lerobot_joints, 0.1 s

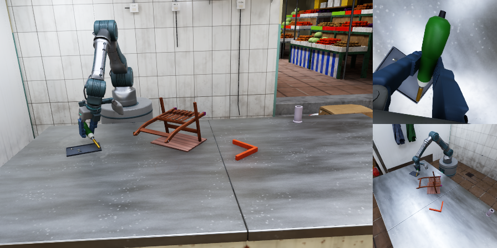R joints 2 40 94 -20 62 -30, 565 -89 46, -24 -29 -93, -66 75 -7, 25. Torso joints 54. Base. Camera 1924 324 534, -95 3 -32, 5 100 -3
{"j1.pos": 1.6, "j2.pos": 39.9, "j3.pos": 93.5, "j4.pos": -19.7, "j5.pos": 61.8, "j6.pos": -30.3, "grip.pos": 28, "t1.pos": 54.5, "forward.pos": 0.0, "left.pos": 0.0, "turn_left.pos": 0.0}

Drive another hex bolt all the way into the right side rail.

{"j1.pos": 2.3, "j2.pos": 38.6, "j3.pos": 94.4, "j4.pos": -20.0, "j5.pos": 62.0, "j6.pos": -31.0, "grip.pos": 0, "t1.pos": 54.6, "forward.pos": 0.0, "left.pos": 0.0, "turn_left.pos": 0.0}
